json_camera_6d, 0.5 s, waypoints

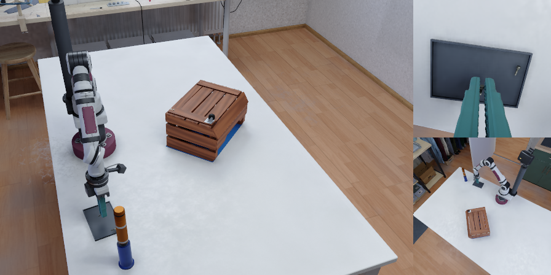R -341 245 1471, -3 79 61, 50 54 -67, 6. Camera 1144, 2 -79 -61
{"arm": {"position": [-0.341, 0.245, 1.471], "rotation": [0.863, -0.286, 0.416, 0.504, 0.540, -0.674], "gripper": 0.006}}

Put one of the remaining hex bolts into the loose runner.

{"arm": {"position": [-0.231, 0.101, 1.539], "rotation": [0.785, -0.582, 0.213, 0.564, 0.527, -0.636], "gripper": 0.000}}
